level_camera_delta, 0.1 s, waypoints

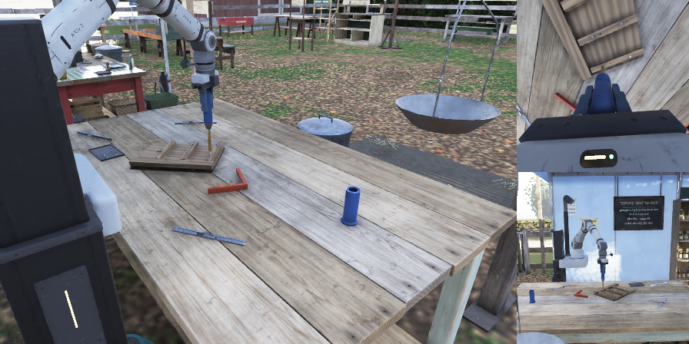R -185 354 1274, 0 100 0, 38 0 92, 32. Base. Camera 578, 0 44 90, 100 0 0

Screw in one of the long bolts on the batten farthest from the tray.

R500506500500499501468 B501500500
